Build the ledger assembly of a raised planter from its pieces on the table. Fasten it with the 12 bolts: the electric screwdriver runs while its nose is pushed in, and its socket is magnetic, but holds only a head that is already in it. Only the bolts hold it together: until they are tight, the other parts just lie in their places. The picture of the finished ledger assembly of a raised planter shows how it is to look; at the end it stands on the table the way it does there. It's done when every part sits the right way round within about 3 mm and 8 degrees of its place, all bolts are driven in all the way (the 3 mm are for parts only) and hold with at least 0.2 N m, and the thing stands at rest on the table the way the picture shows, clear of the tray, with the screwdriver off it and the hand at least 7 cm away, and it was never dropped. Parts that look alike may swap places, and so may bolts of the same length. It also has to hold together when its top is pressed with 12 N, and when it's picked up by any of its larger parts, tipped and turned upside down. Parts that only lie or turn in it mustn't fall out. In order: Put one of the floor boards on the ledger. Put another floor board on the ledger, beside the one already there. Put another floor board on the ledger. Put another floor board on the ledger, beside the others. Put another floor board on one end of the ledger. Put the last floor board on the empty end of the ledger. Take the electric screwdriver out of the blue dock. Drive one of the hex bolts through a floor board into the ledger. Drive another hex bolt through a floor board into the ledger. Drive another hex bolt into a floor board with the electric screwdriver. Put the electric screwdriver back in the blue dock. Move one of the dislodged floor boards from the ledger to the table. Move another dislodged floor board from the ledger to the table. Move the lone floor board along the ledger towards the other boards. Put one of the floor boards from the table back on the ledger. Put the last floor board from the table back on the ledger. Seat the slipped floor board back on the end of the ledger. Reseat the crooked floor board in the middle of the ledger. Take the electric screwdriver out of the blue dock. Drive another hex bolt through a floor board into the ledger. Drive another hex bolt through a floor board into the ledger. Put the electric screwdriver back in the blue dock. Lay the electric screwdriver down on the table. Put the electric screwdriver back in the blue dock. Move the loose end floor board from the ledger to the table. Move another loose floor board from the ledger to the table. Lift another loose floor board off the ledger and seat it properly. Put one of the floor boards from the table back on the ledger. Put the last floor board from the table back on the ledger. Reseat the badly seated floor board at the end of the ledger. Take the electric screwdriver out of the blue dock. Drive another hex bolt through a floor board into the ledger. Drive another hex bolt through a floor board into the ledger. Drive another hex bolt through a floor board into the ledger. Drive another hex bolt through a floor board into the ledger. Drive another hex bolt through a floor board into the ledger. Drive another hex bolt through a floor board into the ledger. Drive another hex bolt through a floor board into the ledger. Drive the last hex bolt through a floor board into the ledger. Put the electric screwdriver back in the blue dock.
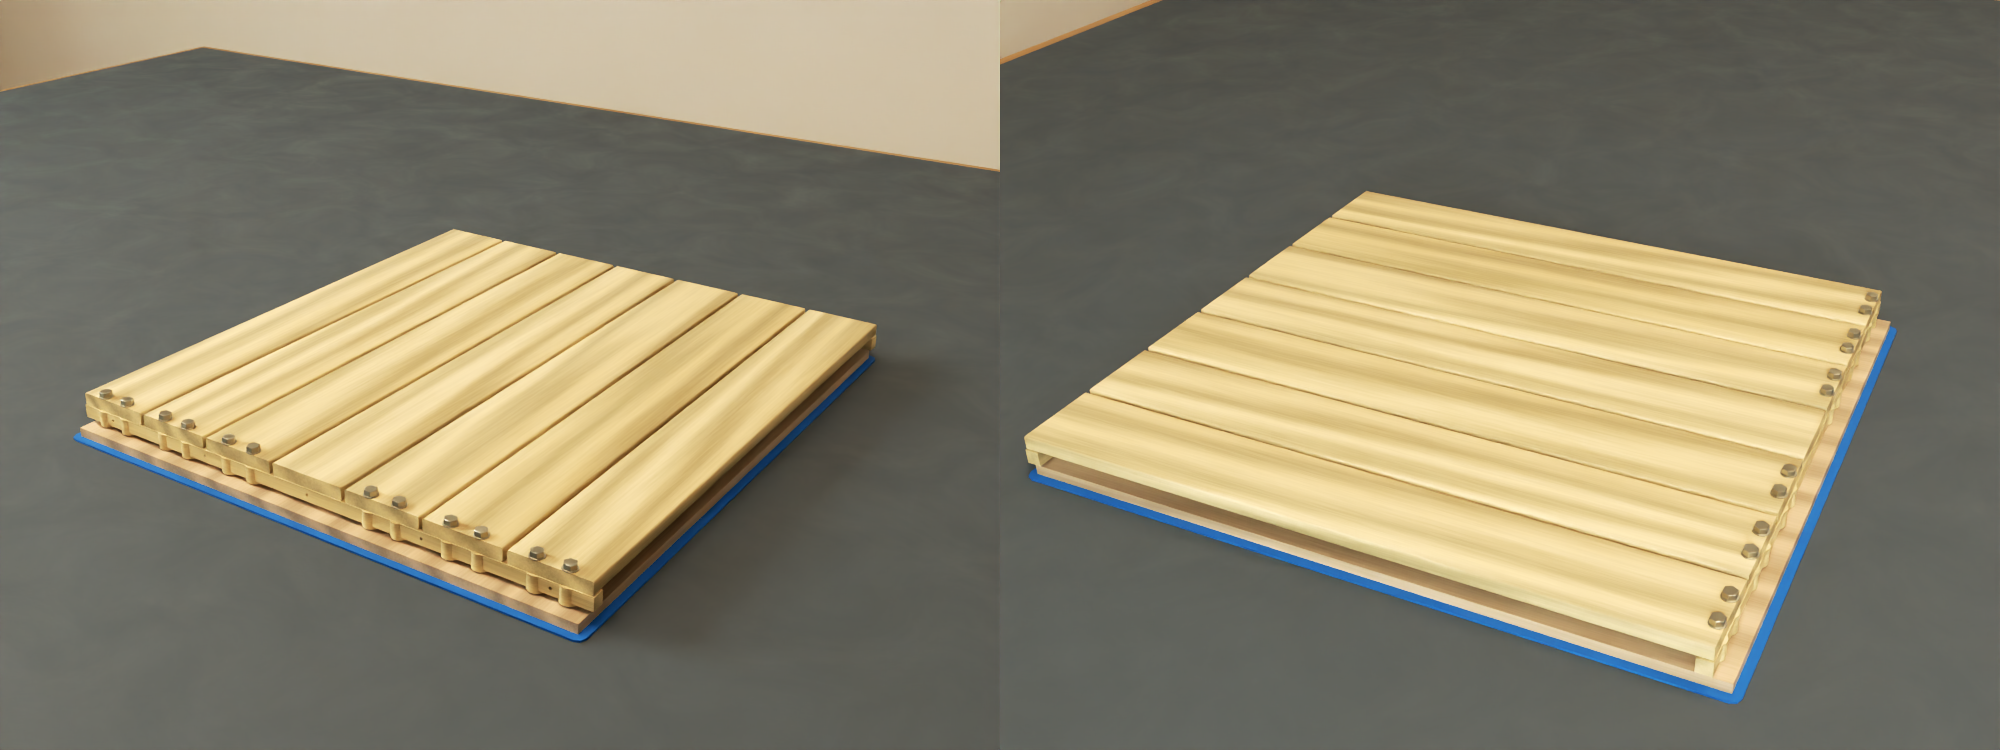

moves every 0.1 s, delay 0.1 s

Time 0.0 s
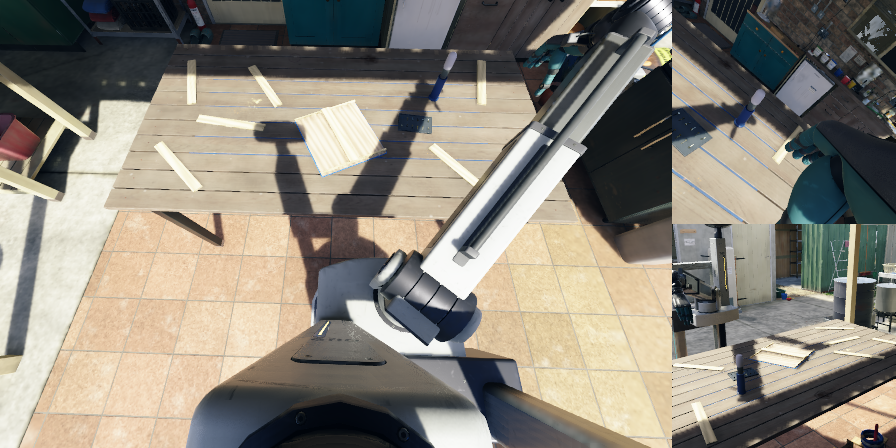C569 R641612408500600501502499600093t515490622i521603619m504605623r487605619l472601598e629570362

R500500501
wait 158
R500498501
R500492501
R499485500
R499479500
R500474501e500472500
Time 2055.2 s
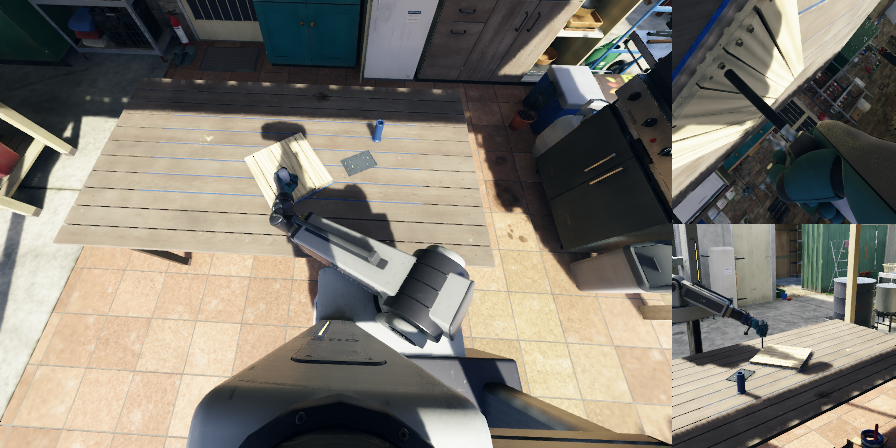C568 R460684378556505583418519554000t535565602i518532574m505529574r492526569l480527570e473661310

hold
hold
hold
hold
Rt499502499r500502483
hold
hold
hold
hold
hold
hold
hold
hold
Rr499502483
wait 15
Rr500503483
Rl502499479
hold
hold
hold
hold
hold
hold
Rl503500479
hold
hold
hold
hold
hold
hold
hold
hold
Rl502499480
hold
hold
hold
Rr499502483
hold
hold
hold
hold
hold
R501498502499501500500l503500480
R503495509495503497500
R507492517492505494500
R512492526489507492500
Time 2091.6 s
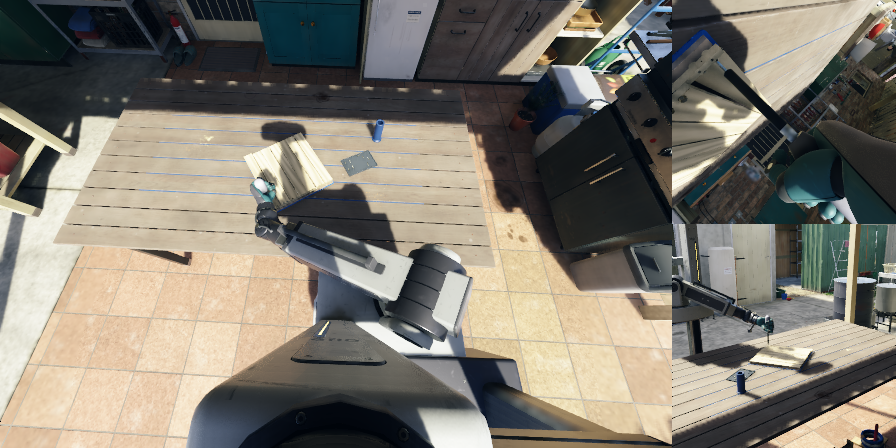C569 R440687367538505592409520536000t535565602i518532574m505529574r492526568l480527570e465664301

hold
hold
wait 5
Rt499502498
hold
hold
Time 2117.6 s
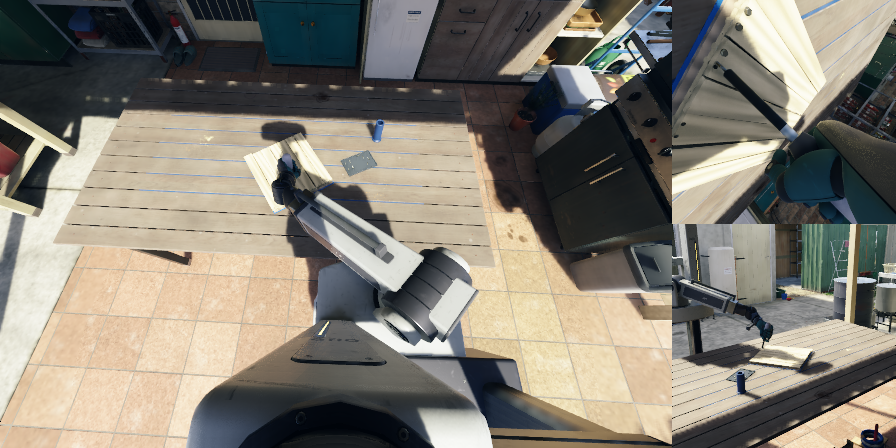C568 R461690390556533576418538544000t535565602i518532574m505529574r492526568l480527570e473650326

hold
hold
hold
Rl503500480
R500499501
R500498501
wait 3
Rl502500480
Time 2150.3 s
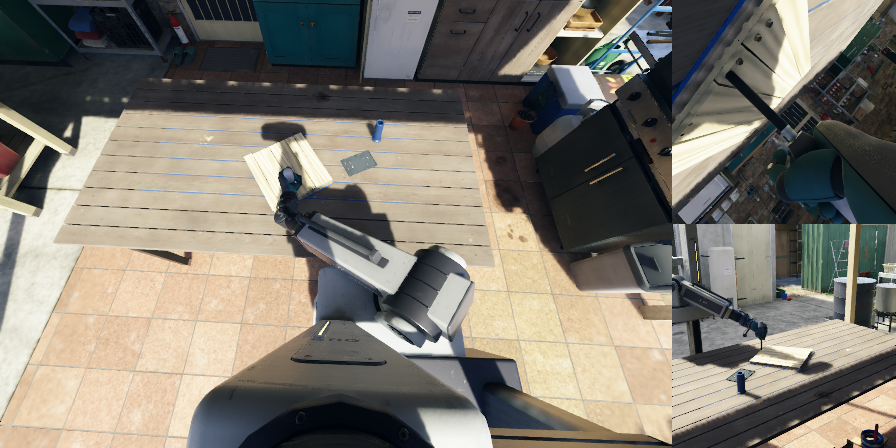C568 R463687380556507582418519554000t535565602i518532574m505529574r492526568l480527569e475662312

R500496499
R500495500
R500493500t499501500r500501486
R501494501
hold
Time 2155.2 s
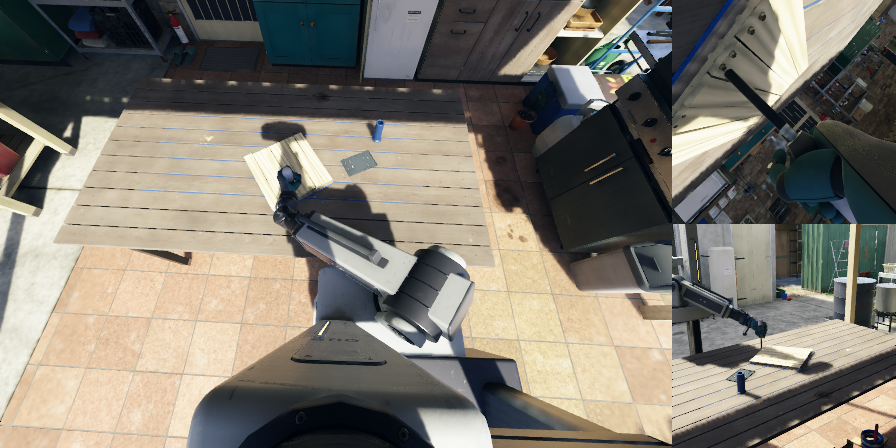C568 R463685380556505583418520554000t536566602i518532575m505529574r492526568l480527569e475660311

R501495510497501498500
R502492518494503495500
R508491525491506492500t498502499
R515493529490507489500
R519496534489507489500
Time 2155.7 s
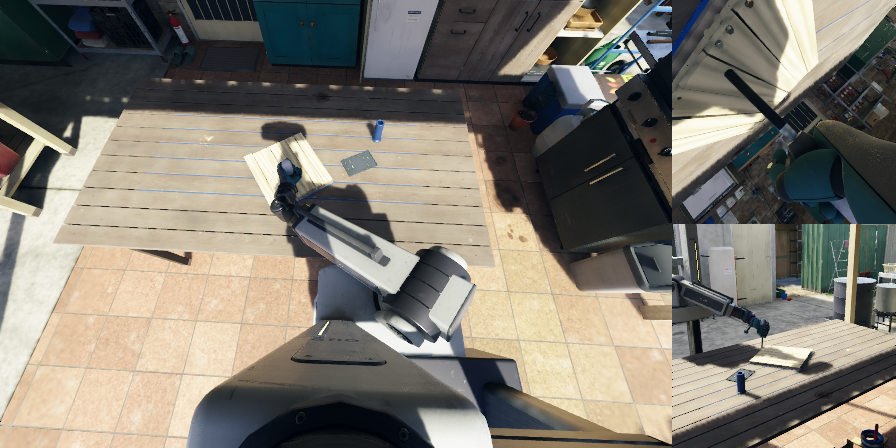C568 R466682388562507578425533557000t535566602i518532575m505529574r491526568l480527569e472654322

R521498538489507489500r500502486
R524500541489508489500
R527502541489508489500
R529503541489507489500t499502499
R530504540490507489500
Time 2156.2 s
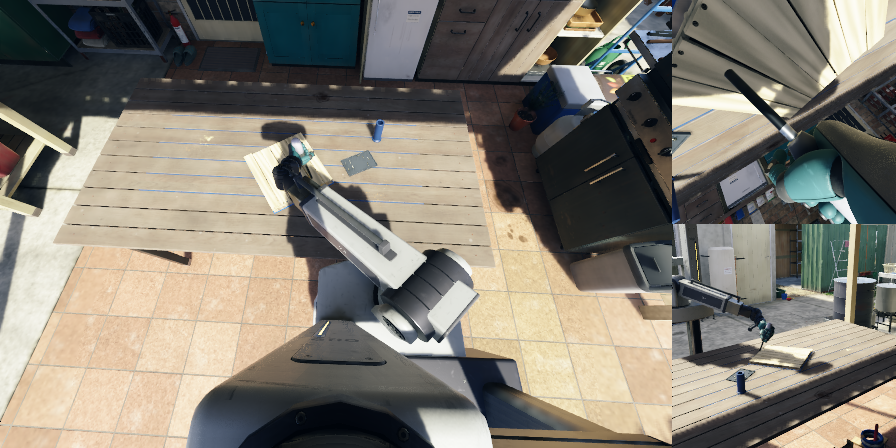C569 R482681402574506567443559558000t535565602i518532575m505529574r492526568l480527569e475651339

R531506539490507490500
R532508536490507490500
R533508535490507490500
R533509534490507490500
R534510534490507490500
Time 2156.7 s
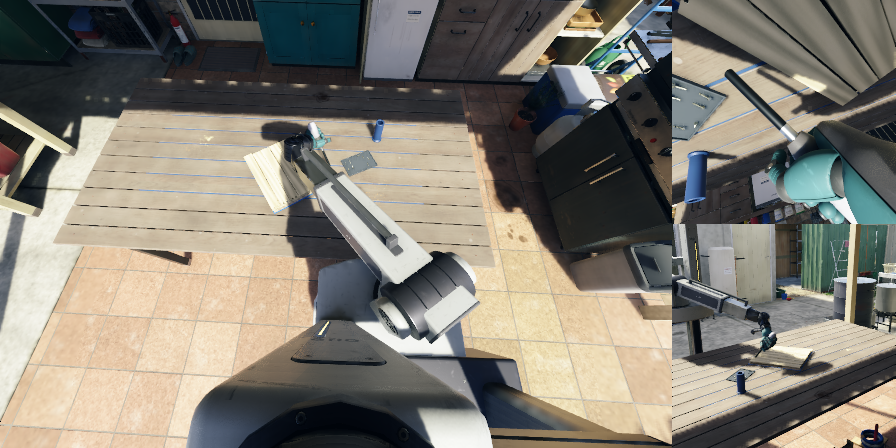C569 R499685422583501556465579551000t535565602i518532575m505529574r492526568l480527569e479653365

R535512533490507489500
R535514532490507489500
R534517531490507490500
R532519528490507490500
R531520525490506490500
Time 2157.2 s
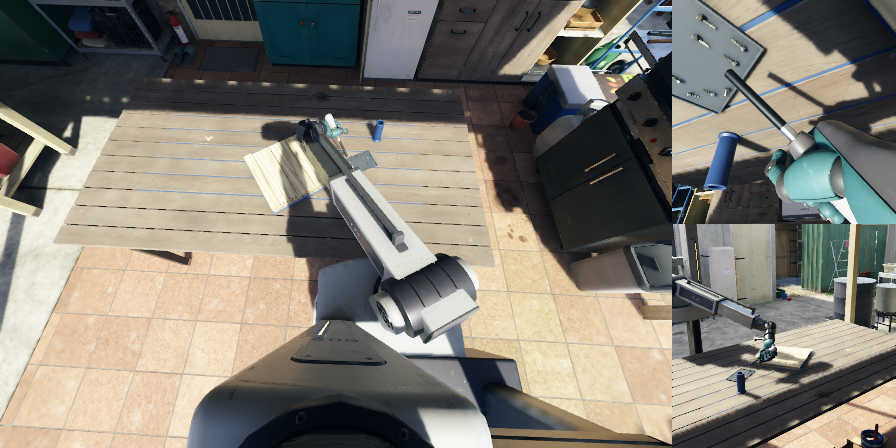C569 R518693439589492545489592538000t535565602i518532575m505529574r492526568l480527569e485663390

R526520520492506491500
R521519516493505493500
R513516511495504495500r500502487
R508512506496502497500t499501499
R504506503
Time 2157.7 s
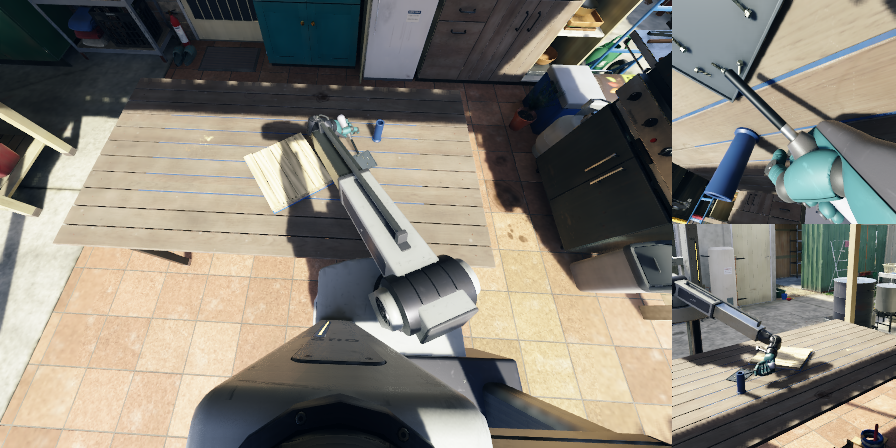C569 R529703447591484538506596526000t535565602i518532575m505529574r492526568l480527569e488674403

hold
hold
Rt499502499
hold
R501500500
hold
Rr499502487
hold
hold
hold
hold
hold
hold
hold
hold
Rr500502486
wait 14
R501499500500500500500
R503500500
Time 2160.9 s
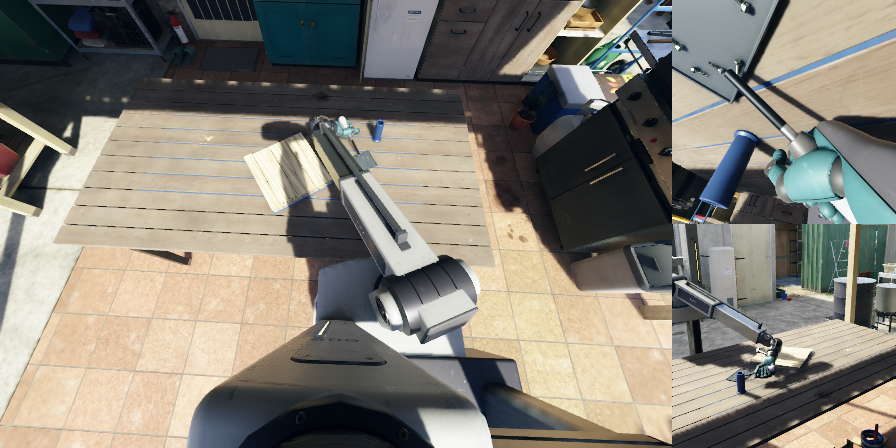C569 R529704448591484538507597525000t535565602i518532575m505529574r492526568l480527569e489675403

R505502500501501499500
R506503501
R505503501501500499500
R504502500
hold
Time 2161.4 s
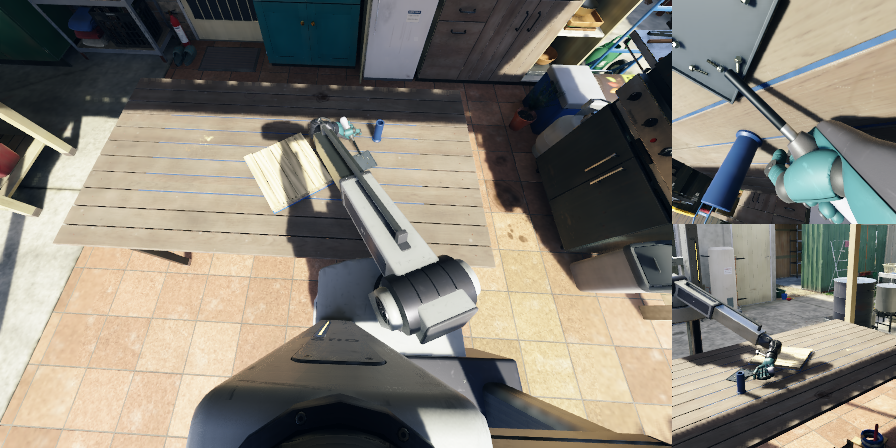C569 R531705448591481537509596527000t535565602i518532575m505529574r492526568l480527569e490678404

R502500500
R502501500
R502501500
hold
R501501500
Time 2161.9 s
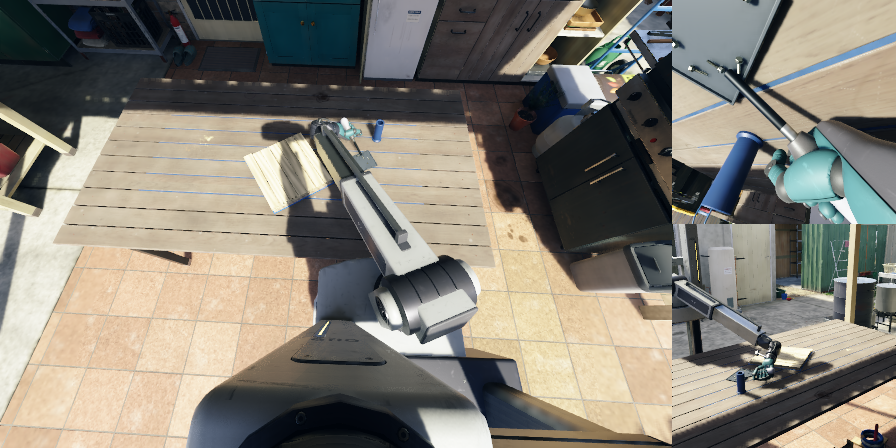C569 R532705448591481537509596527000t535565602i518532575m505529574r492526568l480527569e490678404

hold
R501502501
hold
R502502500
R501500500500500500500
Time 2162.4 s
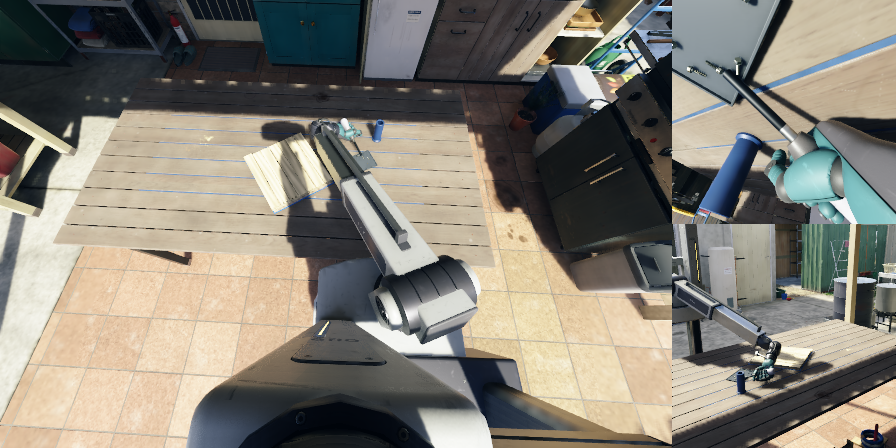C569 R532706448591481537509596526000t535565602i518532575m505529574r492526568l480527569e490679404

Rt499503498
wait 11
Rt499502499
hold
hold
hold
hold
hold
hold
hold
Rt498503499
hold
Rr500502486
hold
hold
hold
hold
Rt499503498
hold
hold
hold
R502499500
R503498500501501501500
R504498498
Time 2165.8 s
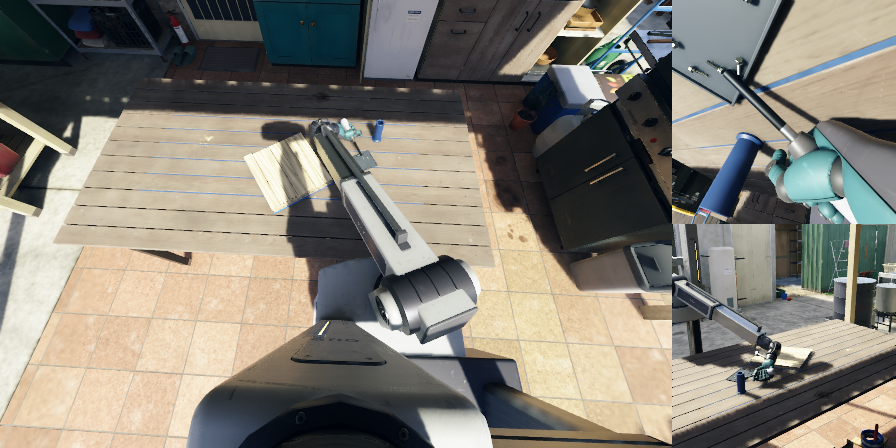C569 R532706448591481537510596526000t535565602i518532575m505529574r492526568l480527569e491679404

R504499497
R499499496500496500500
R493500495500490501500t499502499
R493500494500489501500
R497500494500492501500
